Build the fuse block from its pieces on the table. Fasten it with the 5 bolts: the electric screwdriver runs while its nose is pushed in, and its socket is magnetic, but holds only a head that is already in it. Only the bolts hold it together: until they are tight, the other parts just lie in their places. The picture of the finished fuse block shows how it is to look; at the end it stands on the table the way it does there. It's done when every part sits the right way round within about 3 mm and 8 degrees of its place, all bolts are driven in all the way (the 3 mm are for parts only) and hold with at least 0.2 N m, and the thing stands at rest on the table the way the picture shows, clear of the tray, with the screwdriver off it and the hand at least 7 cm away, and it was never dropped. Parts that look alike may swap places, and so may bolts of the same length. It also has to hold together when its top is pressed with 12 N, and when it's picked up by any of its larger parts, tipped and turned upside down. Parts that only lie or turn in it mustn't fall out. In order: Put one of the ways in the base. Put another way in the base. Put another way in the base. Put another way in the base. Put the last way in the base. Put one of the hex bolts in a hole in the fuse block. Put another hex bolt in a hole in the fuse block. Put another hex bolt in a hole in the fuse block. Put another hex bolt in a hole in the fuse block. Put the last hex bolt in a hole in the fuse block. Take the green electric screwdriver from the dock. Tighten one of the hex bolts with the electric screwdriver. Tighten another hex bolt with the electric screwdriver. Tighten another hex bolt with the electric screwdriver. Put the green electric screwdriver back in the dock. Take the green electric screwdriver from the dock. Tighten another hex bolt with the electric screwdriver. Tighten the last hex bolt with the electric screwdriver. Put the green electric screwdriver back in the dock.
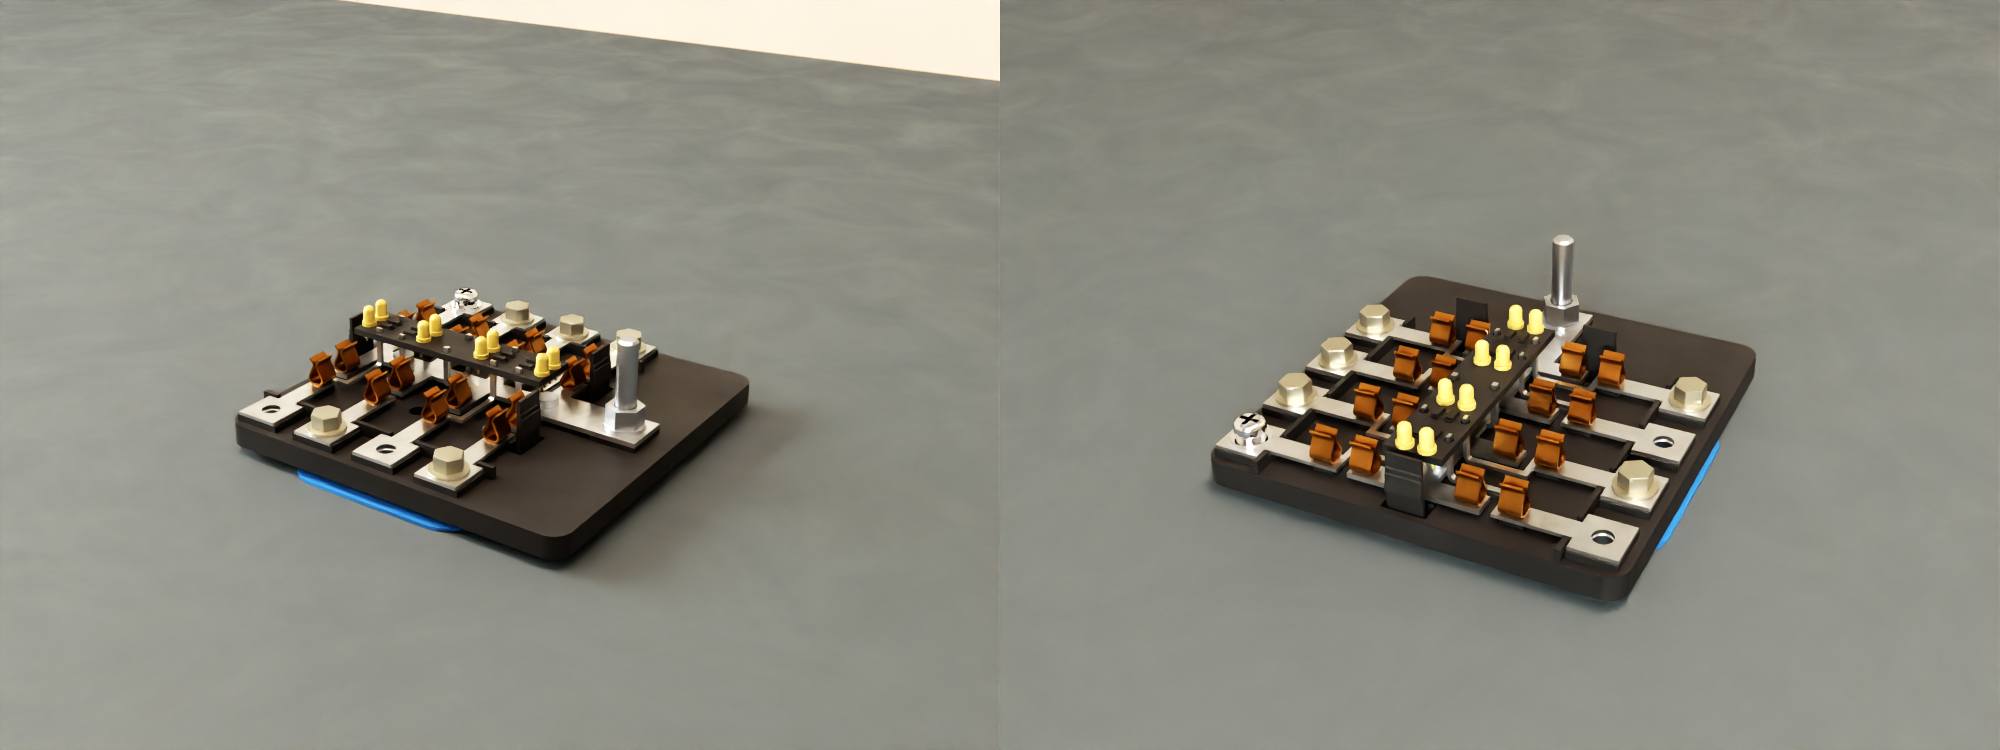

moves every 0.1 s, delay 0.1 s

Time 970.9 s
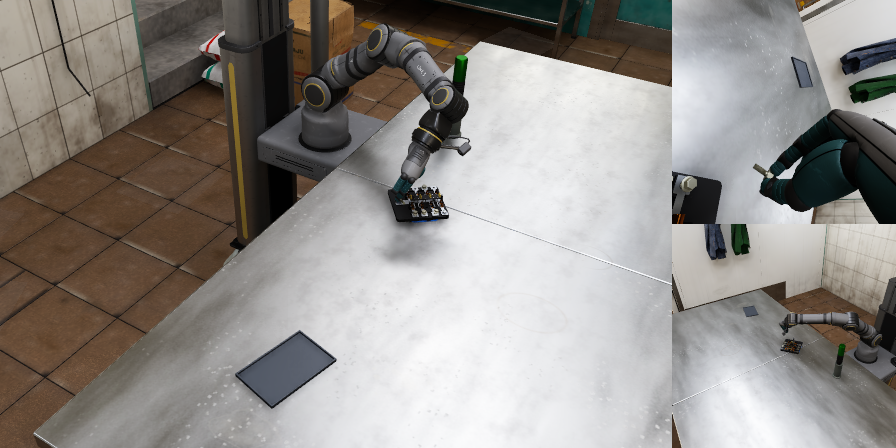C538 R534719557463592507460491409000t513529604i513547606m506537560e530677652

R507501521504483516500
R507502521504482516500
R507501520503482515500
R506501520502482515500
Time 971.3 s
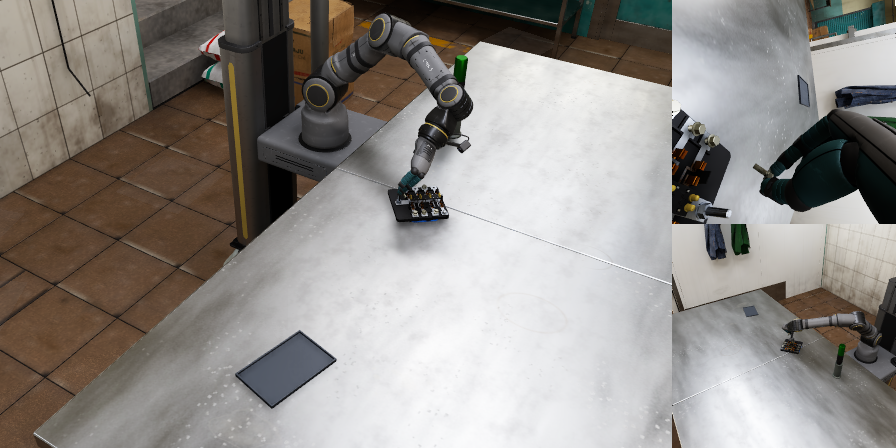C538 R535719564445584502480490402000t513529604i513547606m506537560e531673660

R505501519502482515500
R506502519502481515500
R505501519501481515500
R506501519501481514500
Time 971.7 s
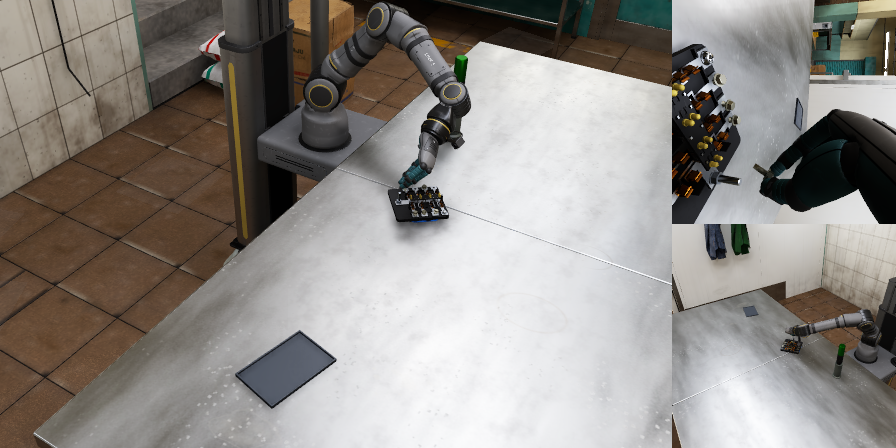C538 R537719570433573491503490401000t513529604i513547606m506537560e530669668

R505501519500481514500
R505501518500481513500
R504501518499481513500
R504501518499480513500
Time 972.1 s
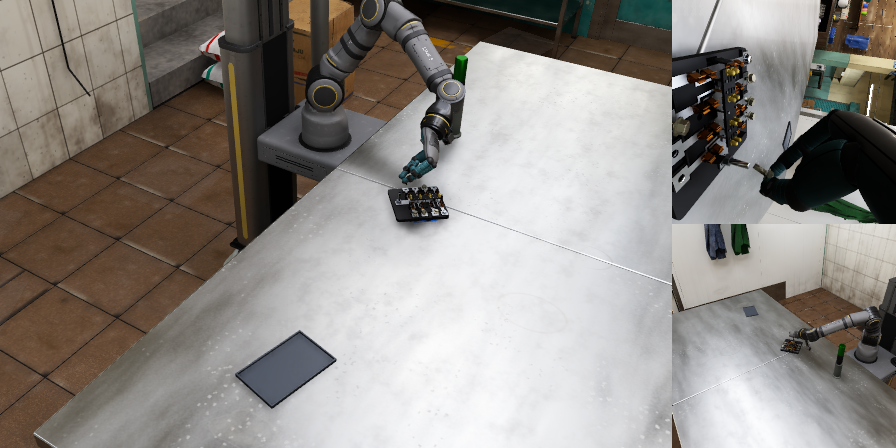C538 R538719576426561473529492405000t513529604i513547606m506537560e525664677

R503501518499480513500
R503502518499480513500
R503503517499481512500
R503506514499484511500
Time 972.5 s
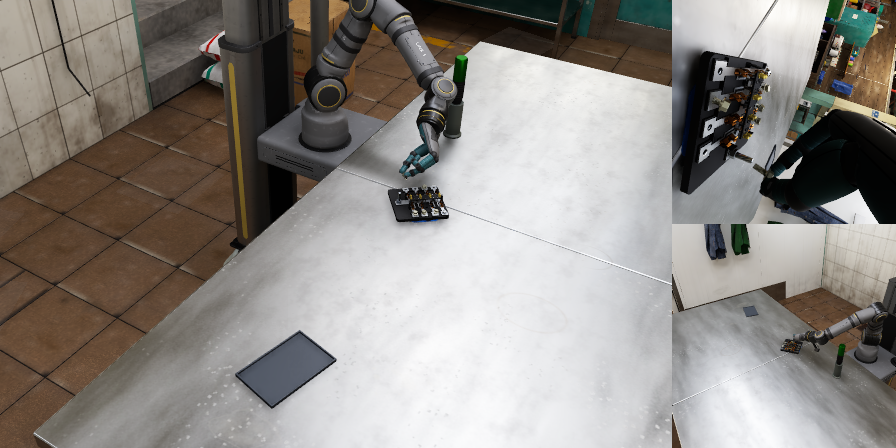C538 R540719581426549455550496414000t513529604i513547606m506537560e518660682

R502509511499488508500
R502511507499493505500
R501511504500496503500
R500508501
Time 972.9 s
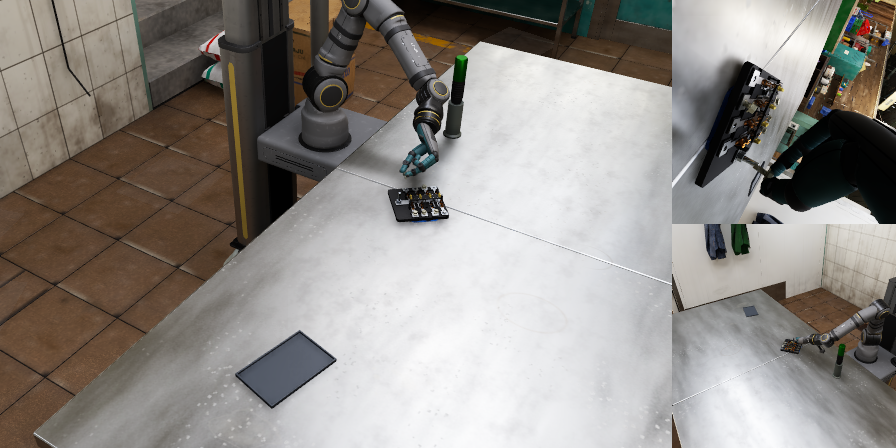C538 R540722584428543446560499420000t513529604i513547606m506537560e515659683

hold
hold
hold
hold
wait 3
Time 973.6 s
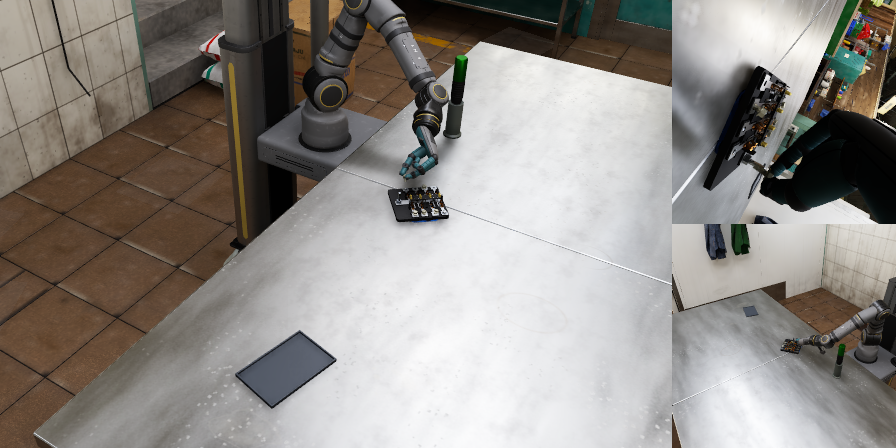C538 R540723584428543446560500420000t513529604i513547606m506537560e516659683

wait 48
R500502499
R501507499
R501511499
R501514500
R500512500
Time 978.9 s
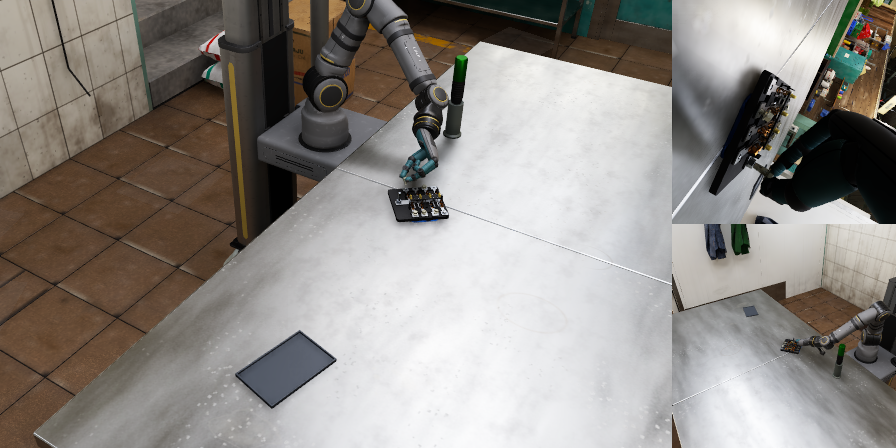C538 R540726584428543446560500420000t513529604i513547606m506537560e518660684

R500508500
hold
hold
hold
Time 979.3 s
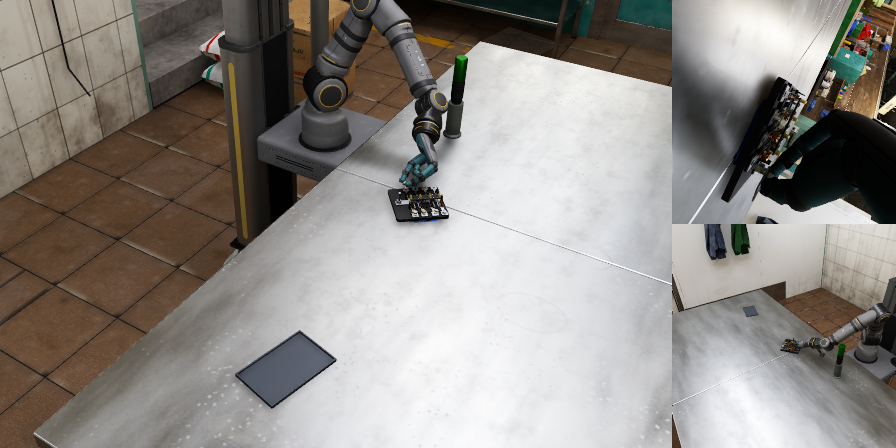C538 R540728584428543446560500420000t513529604i513547606m506537560e520661684

hold
hold
hold
hold
hold
hold
hold
hold
hold
hold
hold
hold
hold
hold
hold
hold
hold
hold
hold
hold
hold
hold
hold
hold
hold
hold
hold
hold
hold
hold
R500500499
R501500499
hold
R501500499
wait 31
R500501500
R499505500
R499507500
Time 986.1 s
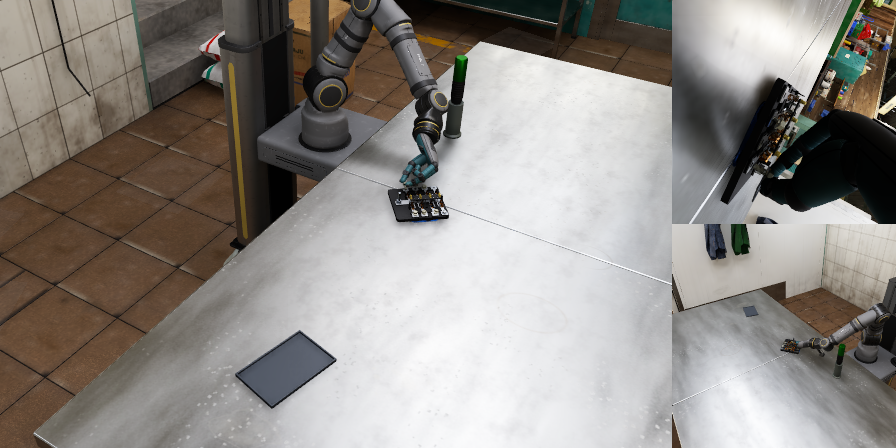C538 R541728584428543446560500420000t513529604i513547606m506537560e521661684

R500507500
hold
R501502500
R500501500
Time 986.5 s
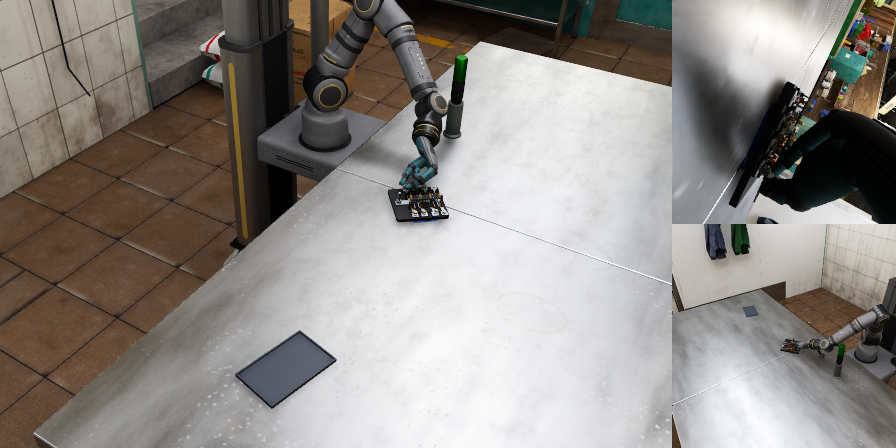C538 R541730584428543446560500420000t513529604i513547606m506537560e522662684

R500501500
R500501500
hold
hold
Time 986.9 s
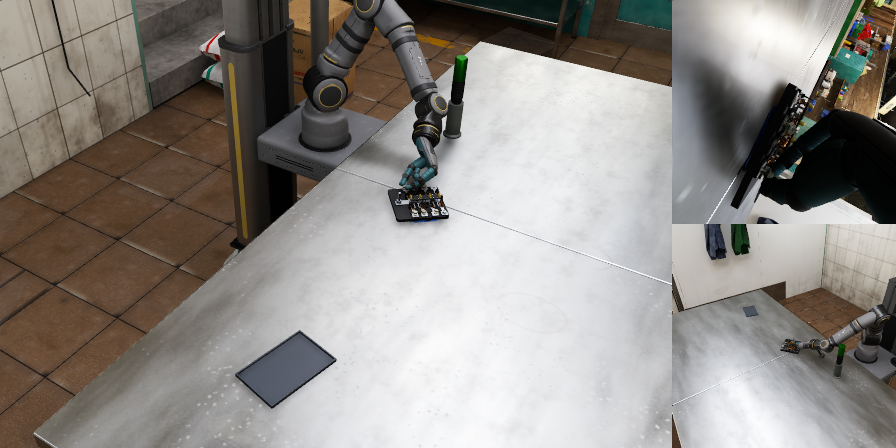C538 R541731584428543446560500420000t513529604i513547606m506537560e523662684

hold
hold
hold
hold
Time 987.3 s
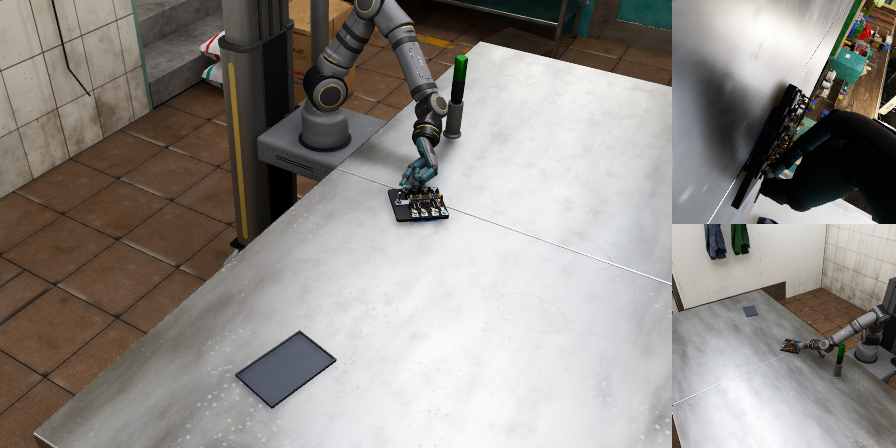C538 R541731584428543446560500420000t513529604i513547605m506537560e523662684

Rt500501500i500499500
Rt500499500i500501500
Rt500498500i500502500
Rt500498500i500503500
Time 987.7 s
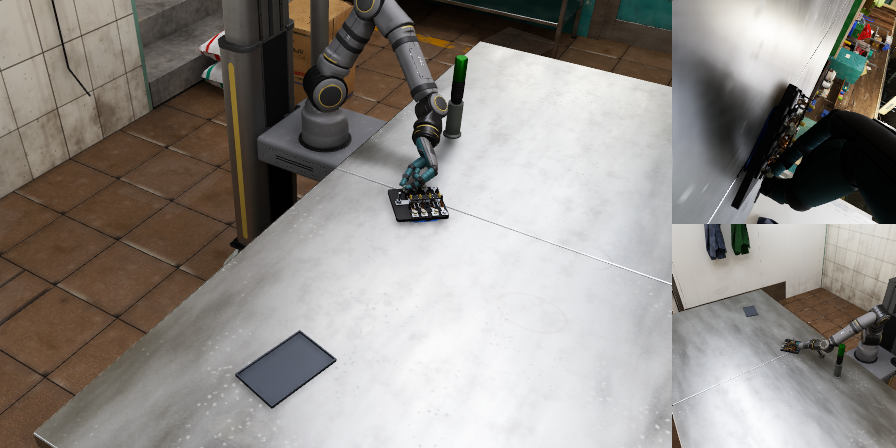C538 R541731584428543446560500420001t513529604i514547605m506537560e523662684

Ri500503500
Rt500501500m500500501
Rt500501500m500500502
hold
